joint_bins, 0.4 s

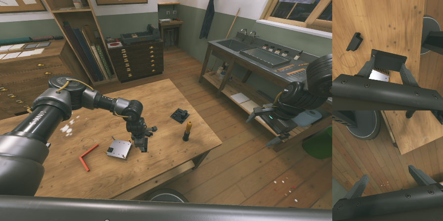R joints 127 60 -127 128 -76 12 -130, 400 -400 371, 0 0 -100, 97 23 0, 110. L joints 84 20 -117 110 -64 -15 -87, 424 156 153, 0 0 -100, -100 -9 0, 63. Torso joints 867. Base. Camera 129 2 801, 66 2 -75, 3 -100 0

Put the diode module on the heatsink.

132 128 129 128 126 132 128 255 139 176 113 139 143 127 65 124 122 128 128 128
